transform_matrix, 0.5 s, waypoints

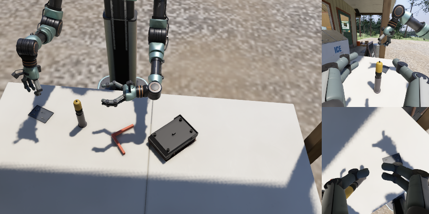R 598 -327 1015, 33 -5 -94, -63 -76 -18, 24, tips 0 -21 130, 12 20 130, -12 20 130. L 600 10 1050, 17 -99 0, -99 -17 0, 79, tips 0 49 145, 12 -47 146, -12 -47 146. Base. Camera 1465 222 2164, -59 4 -81, -3 100 7
right matrix: 0.705 -0.628 0.329 0.598 -0.652 -0.756 -0.046 -0.327 0.278 -0.183 -0.943 1.015; gripper: 0.024; thumb: 0.000 -0.021 0.130; index: 0.012 0.020 0.130; middle: -0.012 0.020 0.130
left matrix: -0.001 -0.986 0.166 0.600 0.001 -0.166 -0.986 0.010 1.000 -0.001 0.001 1.050; gripper: 0.079; thumb: 0.000 0.049 0.145; index: 0.012 -0.047 0.146; middle: -0.012 -0.047 0.146
base: 0.000 0.000 0.000

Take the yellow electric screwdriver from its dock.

right matrix: 0.706 -0.628 0.327 0.598 -0.651 -0.757 -0.048 -0.326 0.278 -0.179 -0.944 1.015; index: 0.012 0.022 0.130; middle: -0.012 0.020 0.131
left matrix: -0.001 -0.986 0.166 0.600 0.002 -0.166 -0.986 0.012 1.000 -0.001 0.002 1.050; gripper: 0.080; thumb: 0.000 0.048 0.145; index: 0.012 -0.048 0.146; middle: -0.012 -0.048 0.146
base: -0.013 -0.059 0.000
